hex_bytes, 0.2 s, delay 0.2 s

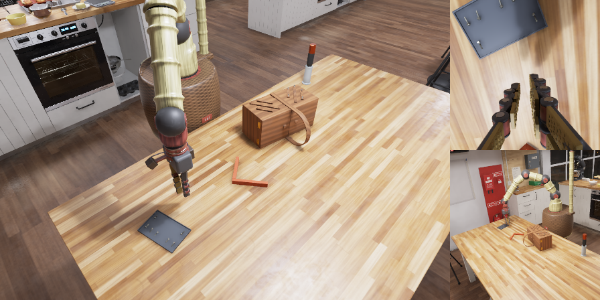R -151 731 621, 1 100 1, -57 0 82, 14. Base. Camera 1587, -2 67 74, 100 2 0

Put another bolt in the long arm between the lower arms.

A087CD8C37F37FE69CE58800800800
